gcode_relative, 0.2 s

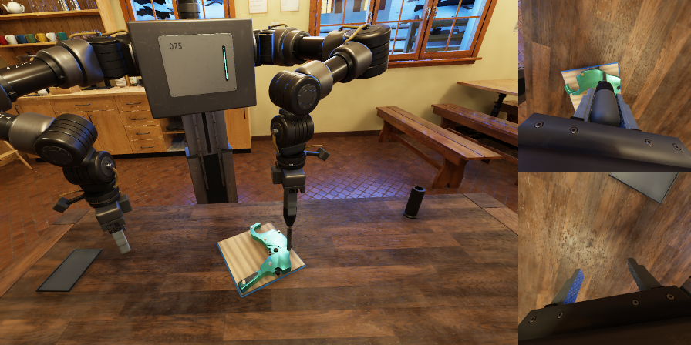R 390 -299 143, 0 0 -100, -97 -26 0, 80. L 497 135 196, 0 0 -100, 97 -26 0, 36. Base. Camera 938 -85 572, -83 26 -49, 33 94 -5

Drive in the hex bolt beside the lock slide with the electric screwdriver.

T2 G91 G1 X4.0 Y-14.0 Z12.9 A0.0 B0.0 C0.0 S0.2
